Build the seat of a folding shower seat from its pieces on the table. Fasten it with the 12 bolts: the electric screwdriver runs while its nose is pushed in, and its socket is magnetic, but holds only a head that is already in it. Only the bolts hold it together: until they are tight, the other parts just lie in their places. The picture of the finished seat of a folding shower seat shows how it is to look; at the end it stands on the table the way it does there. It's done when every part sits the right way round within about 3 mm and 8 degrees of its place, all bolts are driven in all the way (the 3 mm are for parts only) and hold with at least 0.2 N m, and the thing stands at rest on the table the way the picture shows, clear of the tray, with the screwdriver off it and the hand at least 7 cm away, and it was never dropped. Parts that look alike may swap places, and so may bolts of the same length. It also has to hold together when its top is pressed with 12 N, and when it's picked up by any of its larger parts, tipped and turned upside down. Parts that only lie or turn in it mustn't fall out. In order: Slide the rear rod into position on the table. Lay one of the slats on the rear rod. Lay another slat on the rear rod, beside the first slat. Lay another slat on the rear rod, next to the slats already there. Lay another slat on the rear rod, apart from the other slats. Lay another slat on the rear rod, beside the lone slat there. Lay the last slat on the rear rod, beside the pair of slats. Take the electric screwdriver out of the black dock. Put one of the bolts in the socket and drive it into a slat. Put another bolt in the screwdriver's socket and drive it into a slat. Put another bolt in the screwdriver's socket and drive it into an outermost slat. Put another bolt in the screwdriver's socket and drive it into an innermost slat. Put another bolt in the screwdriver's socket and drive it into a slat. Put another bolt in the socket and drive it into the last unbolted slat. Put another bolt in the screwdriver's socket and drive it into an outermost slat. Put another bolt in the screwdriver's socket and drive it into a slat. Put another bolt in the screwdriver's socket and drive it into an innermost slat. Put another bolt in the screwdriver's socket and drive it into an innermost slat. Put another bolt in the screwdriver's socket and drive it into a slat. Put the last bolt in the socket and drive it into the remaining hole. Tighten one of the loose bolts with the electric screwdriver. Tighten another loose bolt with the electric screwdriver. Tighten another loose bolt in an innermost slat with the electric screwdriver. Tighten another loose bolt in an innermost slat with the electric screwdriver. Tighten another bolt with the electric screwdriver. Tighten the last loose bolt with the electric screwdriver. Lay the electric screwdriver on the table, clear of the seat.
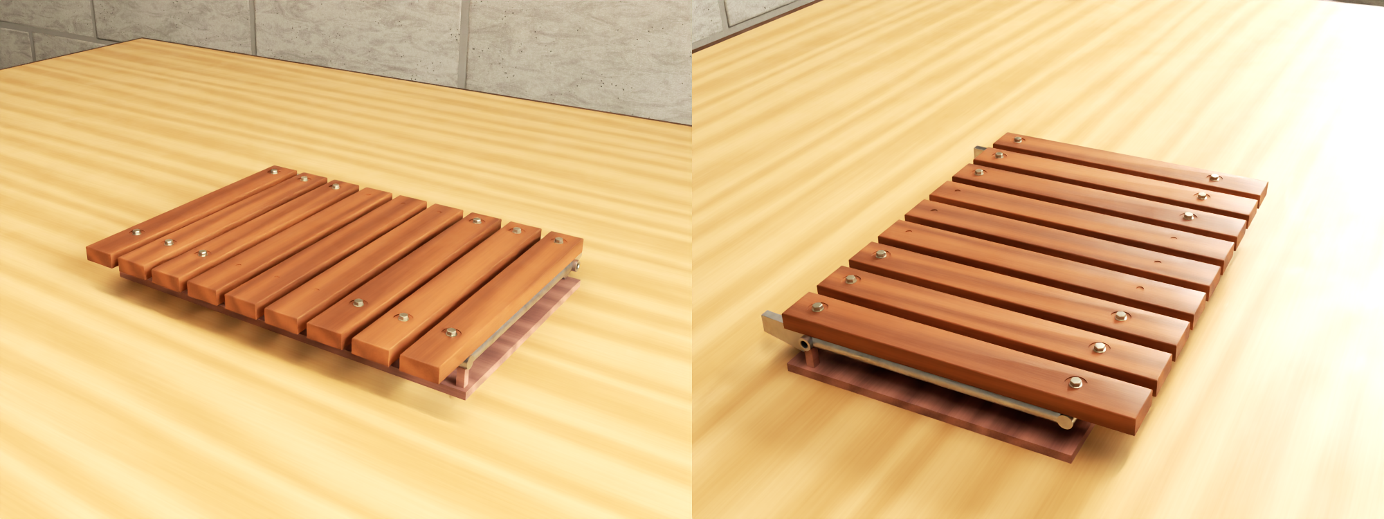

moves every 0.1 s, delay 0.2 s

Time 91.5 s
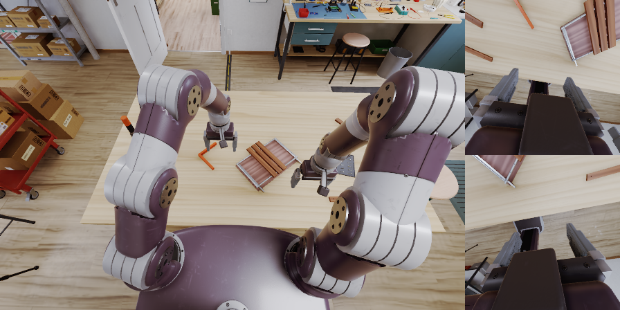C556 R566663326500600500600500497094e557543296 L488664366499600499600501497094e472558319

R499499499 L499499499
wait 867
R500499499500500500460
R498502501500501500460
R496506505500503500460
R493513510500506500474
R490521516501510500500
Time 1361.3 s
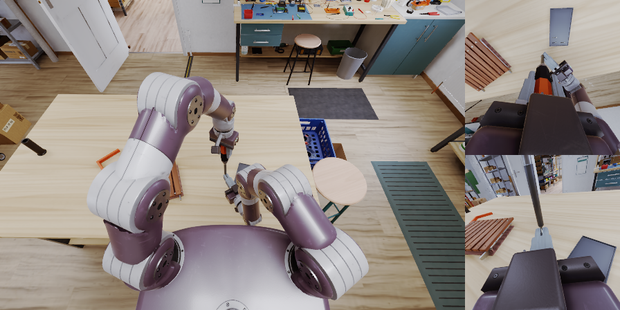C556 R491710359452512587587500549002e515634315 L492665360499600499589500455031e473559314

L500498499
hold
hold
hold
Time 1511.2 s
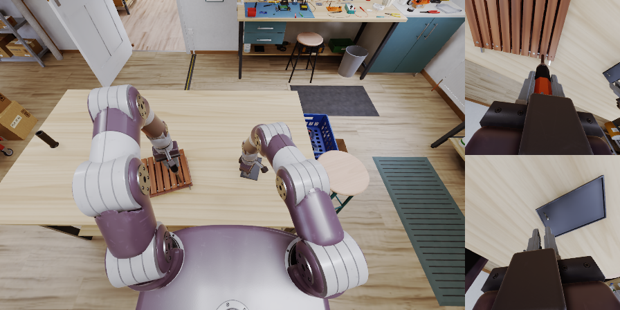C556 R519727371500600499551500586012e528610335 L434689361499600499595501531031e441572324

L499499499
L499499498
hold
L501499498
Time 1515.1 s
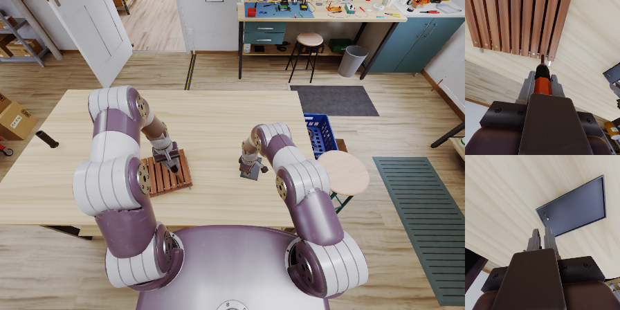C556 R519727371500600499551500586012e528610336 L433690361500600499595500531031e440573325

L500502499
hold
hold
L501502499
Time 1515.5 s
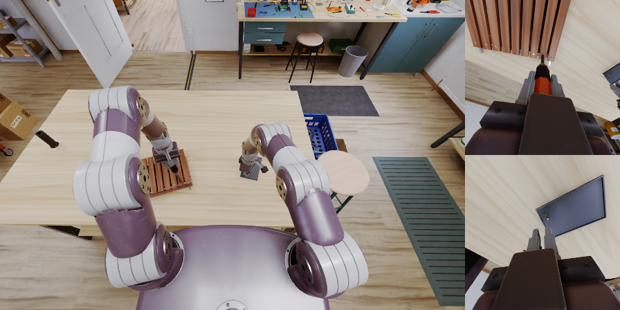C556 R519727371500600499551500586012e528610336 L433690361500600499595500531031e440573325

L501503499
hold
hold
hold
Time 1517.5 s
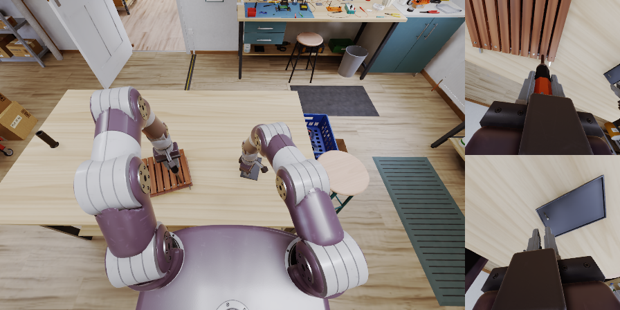C556 R519727371500600499551500586012e528610336 L434691361500600499595501531031e440574325

hold
hold
hold
hold
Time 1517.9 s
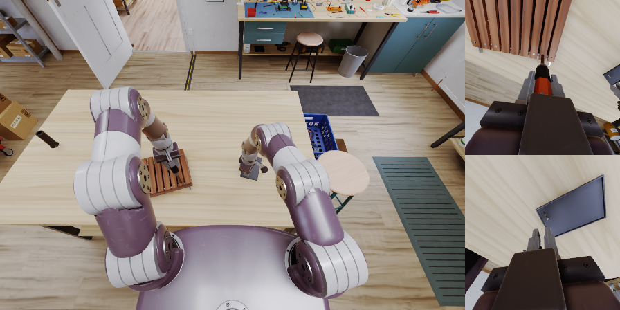C556 R519727371500600499551500586012e528610336 L434691361500600499595501531031e440574325

hold
hold
hold
hold
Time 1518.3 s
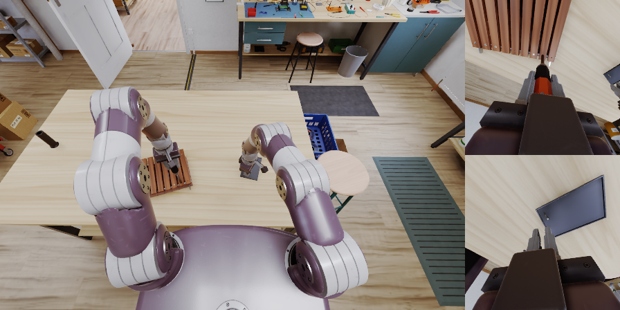C556 R519727371500600499551500586012e528610336 L433691361500600499595501531031e440574325

hold
hold
hold
hold
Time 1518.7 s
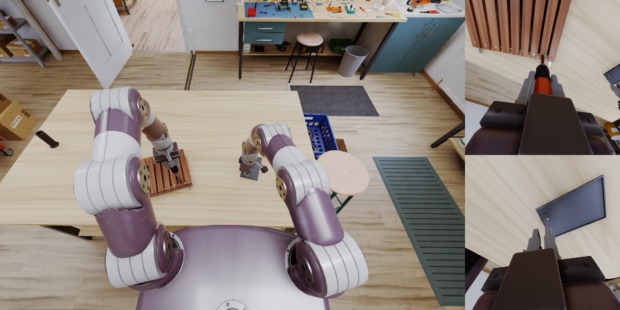C556 R519727371500600499551500586012e528610336 L434691361500600499595501531031e440574325

hold
hold
L501501499
L501499499
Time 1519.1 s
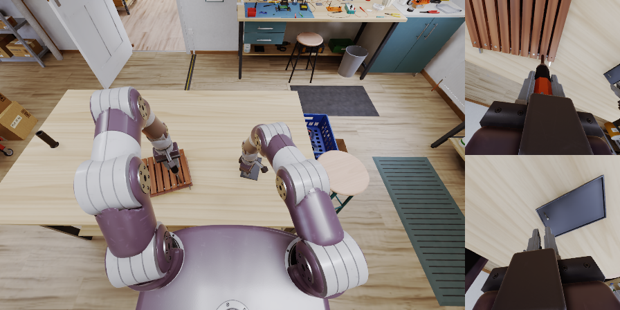C556 R519727371500600499551500586012e528610336 L434691361500600499595501531031e440574325

L500497499
L500496499
L500495499
L501492499
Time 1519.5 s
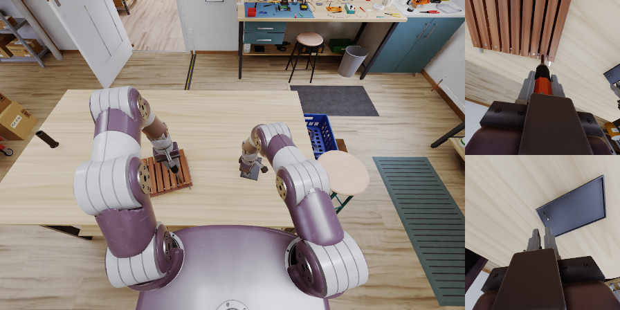C556 R519727371500600499551500586012e528610335 L434690361500600499595501531031e441573325

L501487499
L501486498
L501488498
L501490499
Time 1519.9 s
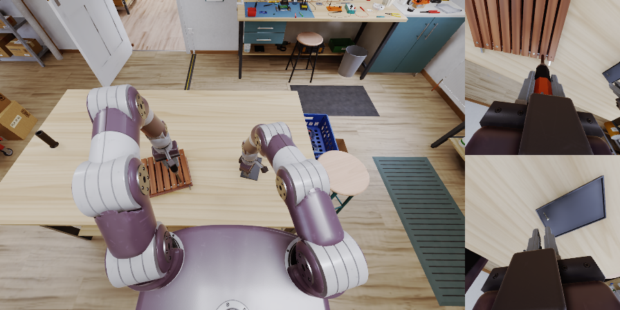C556 R519727371500600499551500586012e528610335 L434687361500600499595501531031e441570323

L501493500
hold
hold
hold
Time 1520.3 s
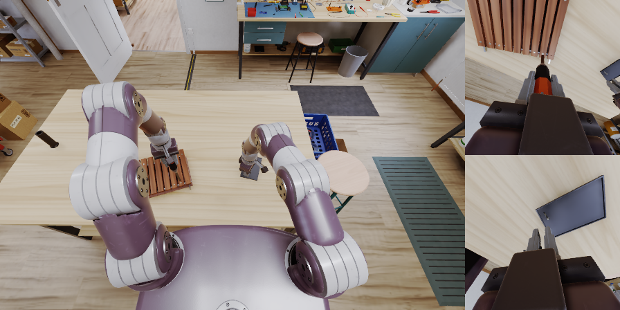C556 R519727371500600499551500586012e528610335 L434684361500600499595501531031e441569322

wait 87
R501499499500501500500
R500500499500504500500
R499502499500508500488
R498504500500514500500
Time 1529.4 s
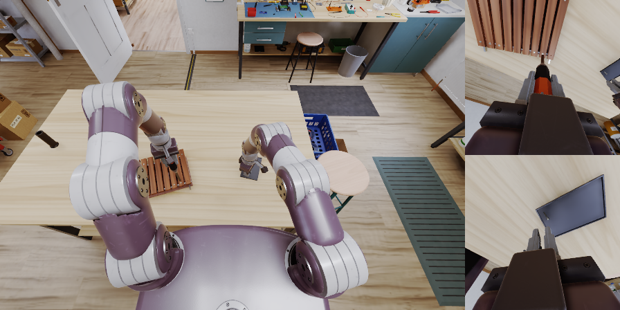C556 R519727371500600499552501585012e528610335 L434684361500600499595501531031e441569322

R497505500501520500500
R497508500501523500500
R497512500500522501500
R498513500500518501500
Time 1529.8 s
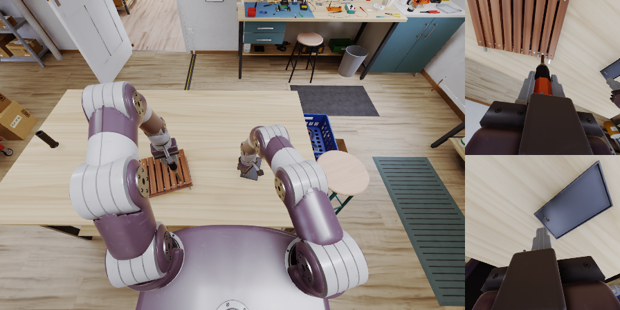C556 R517730371501600499575500566000e527614335 L434684361500600499595501531031e441569322

R499512499501513500500
R500509499501507500500
R500506499
R500503498
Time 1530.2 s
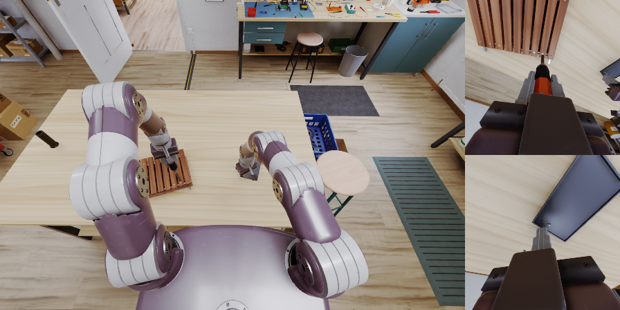C556 R516736371500600499587500549000e527620335 L434684361500600499595501531031e441569322

R500500499
R501499499500500500500
hold
hold
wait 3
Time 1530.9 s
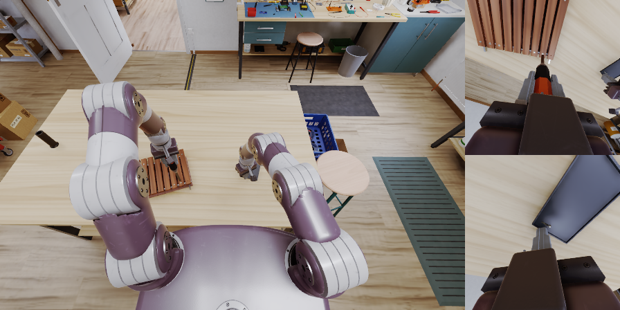C556 R516737371500600499587500549000e527621335 L434684361500600499595501531031e441569322

R501500499
R500501499
R501502499
R502503499
R503502500
R504500501
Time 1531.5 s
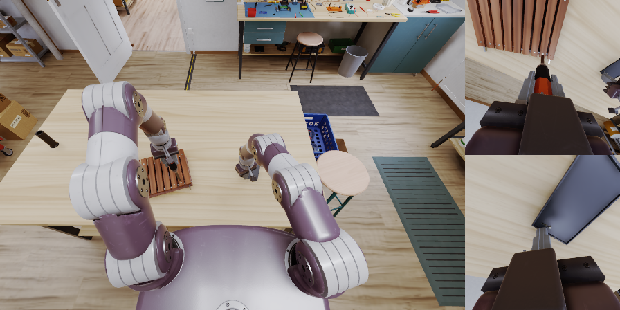C556 R517738371500600499587500549000e527622335 L434684361500600499595501531031e441569322

R505499502
R506499502
R506499502
R505499502
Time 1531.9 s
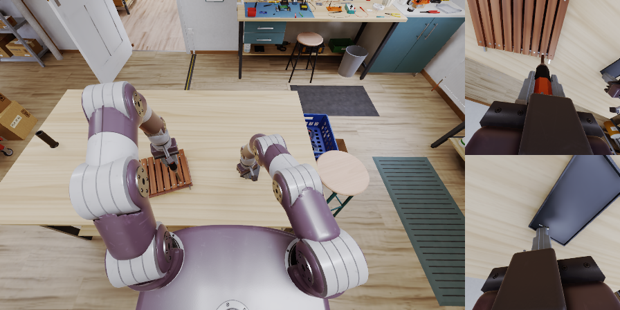C556 R518738373500600499587500549000e528623335 L434684361500600499595501531031e441569322

R505499501
R506499501
R506499501
R505499501
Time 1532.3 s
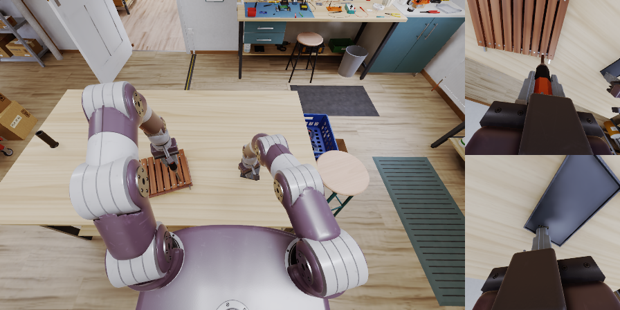C556 R521738374500600499587500549000e530623335 L434684361500600499595501531031e441569322

R505499502
R506499502
R506499502
R506499502
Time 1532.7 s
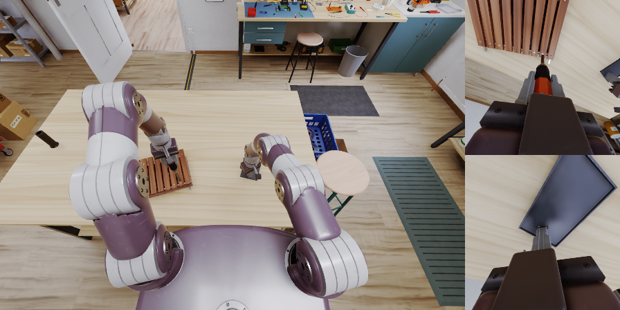C556 R522738375500600499587500549000e531624336 L434684361500600499595501531031e441569322

R505499502
R505499501
R505499501
R504499501
